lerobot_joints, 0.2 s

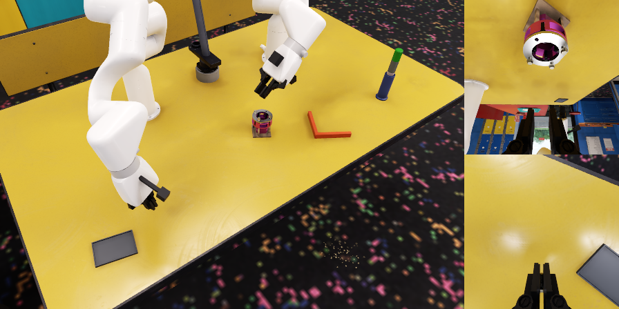R joints 10 22 -39 118 36 49 -76, 532 -524 855, 12 19 -97, 41 -90 -12, 4. L joints 39 -3 -3 138 69 38 71, 401 -25 946, -1 -71 -71, 100 -1 -1, 19. Camera 1148 -682 1674, -56 40 -73, 57 82 1
{"right_j1.pos": 9.9, "right_j2.pos": 22.0, "right_j3.pos": -39.0, "right_j4.pos": 117.9, "right_j5.pos": 36.3, "right_j6.pos": 49.4, "right_j7.pos": -76.1, "right_grip.pos": 4, "left_j1.pos": 38.7, "left_j2.pos": -3.1, "left_j3.pos": -2.7, "left_j4.pos": 137.6, "left_j5.pos": 69.1, "left_j6.pos": 37.9, "left_j7.pos": 71.4, "left_grip.pos": 21}

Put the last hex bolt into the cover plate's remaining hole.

{"right_j1.pos": 15.3, "right_j2.pos": 16.7, "right_j3.pos": -40.7, "right_j4.pos": 123.0, "right_j5.pos": 36.0, "right_j6.pos": 51.8, "right_j7.pos": -57.9, "right_grip.pos": 0, "left_j1.pos": 41.0, "left_j2.pos": 1.8, "left_j3.pos": 0.1, "left_j4.pos": 132.3, "left_j5.pos": 71.2, "left_j6.pos": 34.3, "left_j7.pos": 73.7, "left_grip.pos": 21}
